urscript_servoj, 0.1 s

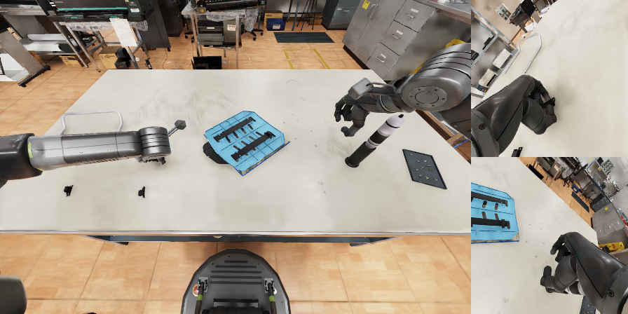R joints 89 68 -62 119 67 -83 48, 500 -299 932, 0 0 -100, 100 -1 0, 16, tips 17 25 106, 17 69 108, 7 44 74, -10 40 66, -21 39 59. L joints 98 51 -108 115 47 -97 126, 494 300 764, 4 6 -100, -54 -84 -7, 0, tips 17 -35 105, 19 -56 107, 6 -44 71, -10 -40 63, -21 -39 57. Torso joints 180. Base. Camera 156 1 1252, 59 1 -81, 1 -100 0
servoj([1.5549, 1.1924, -1.0891, 2.0738, 1.1716, -1.4472, 0.8355]) # right
rq_move(212) # right
set_thumb([0.017, 0.025, 0.106]) # right
set_index([0.017, 0.069, 0.108]) # right
set_middle([0.007, 0.044, 0.074]) # right
set_ring([-0.010, 0.040, 0.066]) # right
set_little([-0.021, 0.039, 0.059]) # right
servoj([1.7129, 0.8871, -1.8765, 2.0119, 0.8181, -1.7013, 2.1921]) # left
rq_move(254) # left
set_thumb([0.017, -0.035, 0.105]) # left
set_index([0.019, -0.056, 0.107]) # left
set_middle([0.006, -0.044, 0.071]) # left
set_ring([-0.010, -0.040, 0.063]) # left
set_little([-0.021, -0.039, 0.057]) # left
set_torso([0.180])
set_base([0.000, 0.000, 0.0000])

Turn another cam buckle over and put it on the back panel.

servoj([1.5581, 1.1926, -1.0870, 2.0749, 1.1738, -1.4503, 0.8353]) # right
set_thumb([0.016, 0.025, 0.106]) # right
servoj([1.7502, 0.8919, -1.8812, 2.0262, 0.8455, -1.7120, 2.1856]) # left
set_thumb([0.017, -0.038, 0.105]) # left
set_index([0.019, -0.054, 0.106]) # left
set_middle([0.006, -0.044, 0.069]) # left
set_ring([-0.010, -0.040, 0.060]) # left
set_little([-0.020, -0.039, 0.056]) # left
set_torso([0.179])
set_base([0.000, 0.000, 0.0001])
